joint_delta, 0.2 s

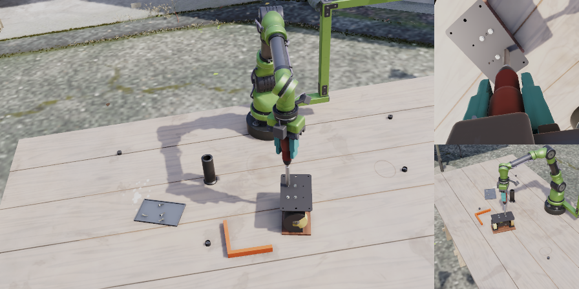R joints -4 17 -9 85 -25 92 8, 427 -22 245, 0 0 -100, -65 -76 0, 35. Camera 1516 -245 1210, -77 2 -64, 11 99 -11

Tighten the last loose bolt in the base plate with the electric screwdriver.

R500500500509503489504490
